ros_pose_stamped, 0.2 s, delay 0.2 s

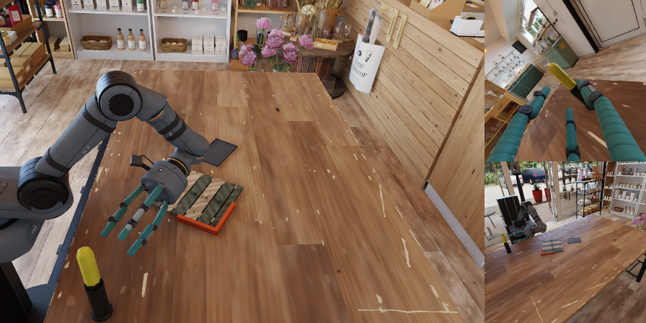R 414 -162 169, -51 -83 -24, -85 52 0, 67. Base. Camera 590 -722 802, 11 79 -60, 99 -9 6
pose: {position: {x: 0.4144, y: -0.1618, z: 0.1686}, orientation: {x: 0.387, y: -0.687, z: 0.299, w: 0.537}}
gripper: {position: 0.0665}
base: {forward: 0.0000, left: 0.0000, turn_left: 0.000}

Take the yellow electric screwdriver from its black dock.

pose: {position: {x: 0.3961, y: -0.1930, z: 0.1652}, orientation: {x: 0.387, y: -0.687, z: 0.299, w: 0.537}}
